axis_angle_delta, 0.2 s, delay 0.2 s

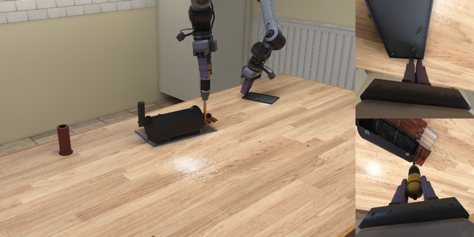R 391 -191 234, 10 6 -99, -50 87 0, 35. L 217 224 33, -34 -4 -94, 13 -99 0, 8. Base. Camera 1435 -1183 647, -71 59 -38, 64 77 -1

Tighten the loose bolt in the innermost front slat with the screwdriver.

right position: -0.2 -0.1 0.0; rotation: -0.20 -0.98 -0.06 0.4; gripper: 0.0
left position: 0.0 0.0 0.0; gripper: 0.9
base: 0.0 0.0 0.0
